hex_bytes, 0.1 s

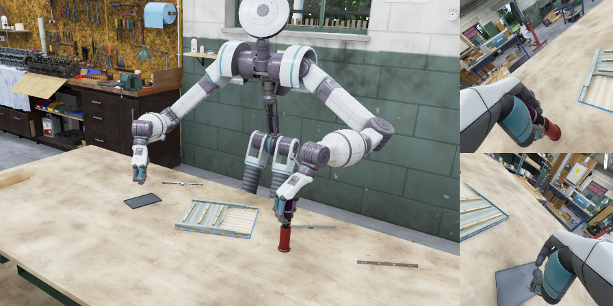R -379 755 1720, 0 100 0, -8 0 -100, 0, tips 24 44 133, 27 73 136, 8 54 93. L 223 709 1343, 1 100 4, 73 -3 69, 23, tips 22 -30 152, 33 -73 154, 9 -75 154. Base. Camera 1608, 1 33 94, 100 -3 0

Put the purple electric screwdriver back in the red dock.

800800800800800800FF4800800800800800800800800800800800800800800800EE7800800800800800800800800800800800800
